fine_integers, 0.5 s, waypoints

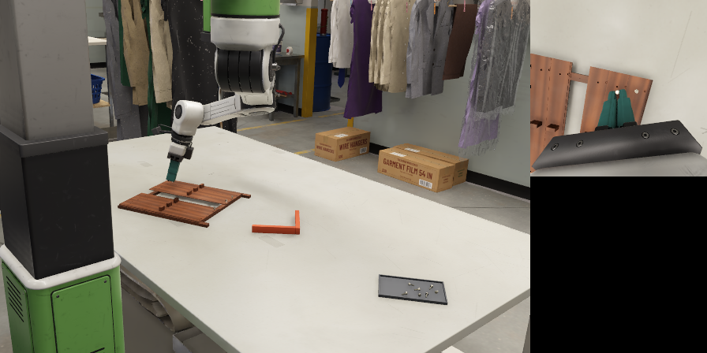R 501 604 43, -20 17 -96, 67 74 0, 6. Base. Camera -409 -952 644, 61 72 -32, 77 -64 3
50103,60371,4296,-10386,-26951,-1337,596,0,0,0

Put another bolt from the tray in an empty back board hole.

49417,60857,3339,-10387,-26951,-1336,8,20,0,0
